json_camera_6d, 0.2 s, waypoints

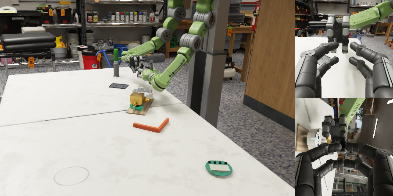R -47 -196 1649, 36 36 -86, 3 -93 -37, 5, tips 18 -11 131, 18 10 131, -18 6 130, -18 -6 130. L -24 -169 1636, -37 -36 86, 93 -11 35, 22, tips 18 19 147, 18 -19 147, -18 -19 147, -18 19 147. Base. Camera 1355, 3 -93 -37
{"right": {"position": [-0.047, -0.196, 1.649], "rotation": [0.932, -0.111, 0.346, 0.027, -0.928, -0.371], "gripper": 0.005, "thumb": [0.018, -0.011, 0.131], "index": [0.018, 0.010, 0.131], "middle": [-0.018, 0.006, 0.130], "ring": [-0.018, -0.006, 0.130]}, "left": {"position": [-0.024, -0.169, 1.636], "rotation": [0.030, -0.928, -0.372, 0.930, -0.111, 0.351], "gripper": 0.022, "thumb": [0.018, 0.019, 0.147], "index": [0.018, -0.019, 0.147], "middle": [-0.018, -0.019, 0.147], "ring": [-0.018, 0.019, 0.147]}, "base": [0.000, 0.000, 0.000]}

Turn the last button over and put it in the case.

{"right": {"position": [-0.047, -0.196, 1.649], "rotation": [0.932, -0.112, 0.345, 0.026, -0.928, -0.371], "gripper": 0.000, "thumb": [0.018, -0.004, 0.127], "index": [0.018, -0.001, 0.125], "middle": [-0.018, -0.002, 0.126], "ring": [-0.018, 0.002, 0.125]}, "left": {"position": [-0.024, -0.173, 1.641], "rotation": [0.052, -0.933, -0.356, 0.930, -0.084, 0.357], "gripper": 0.022, "thumb": [0.018, 0.019, 0.147], "index": [0.018, -0.019, 0.147], "middle": [-0.018, -0.019, 0.147], "ring": [-0.018, 0.019, 0.147]}, "base": [0.000, 0.000, 0.000]}
